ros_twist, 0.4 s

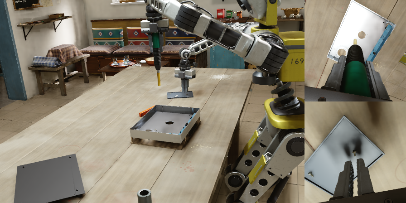R 397 -454 37, 3 5 -100, -89 45 0, 8. L 471 -22 366, 0 0 -100, -100 0 0, 31. Base. Camera 238 1359 647, 18 -92 -34, -98 -16 -7

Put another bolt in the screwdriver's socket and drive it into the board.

right_twist: {linear: {x: -0.002, y: -0.001, z: -0.010}, angular: {x: 0.00, y: 0.00, z: -0.09}}
right_gripper: {position: 0.009}
left_twist: {linear: {x: 0.000, y: 0.000, z: 0.000}, angular: {x: 0.00, y: 0.00, z: 0.00}}
left_gripper: {position: 0.000}
cmd_vel: {linear: {x: 0.000, y: 0.000}, angular: {z: 0.000}}
